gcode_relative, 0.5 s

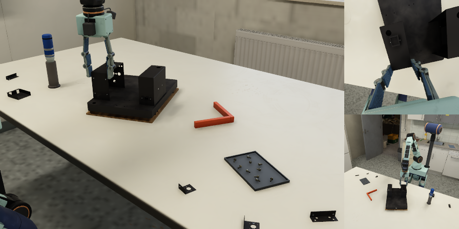R 466 -21 140, 2 1 -100, 47 -88 0, 60. Base. Camera -207 -976 514, 66 62 -42, 68 -73 0

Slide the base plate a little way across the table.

G91 G1 X-12.7 Y-0.9 Z0.0 A0.1 B0.2 C2.4 S50.5
